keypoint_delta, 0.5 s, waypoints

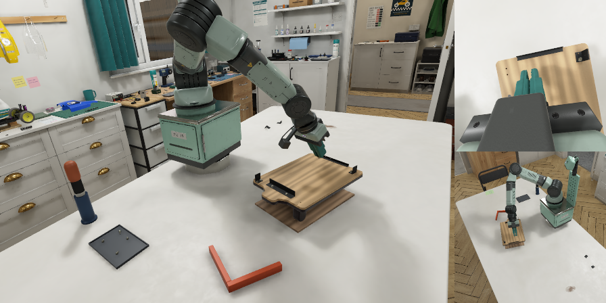R 267 388 805, 44 85 29, 56 -1 -83, 6. Camera 517, -3 41 91, 100 8 0

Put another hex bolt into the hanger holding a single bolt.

R577483514408535437412535457
